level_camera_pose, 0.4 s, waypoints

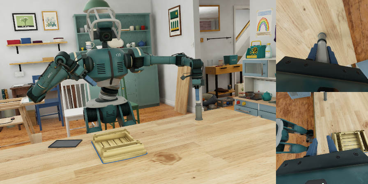R -256 153 1327, 66 71 26, 44 -8 -90, 32. L 347 310 1488, 1 100 -1, 33 1 95, 30. Base. Camera 447, -1 16 99, 100 8 0
R436538582566571526544492410032 L587577622501600499533501595030 B500500500

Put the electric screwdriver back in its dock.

L587578622501600500533500595052
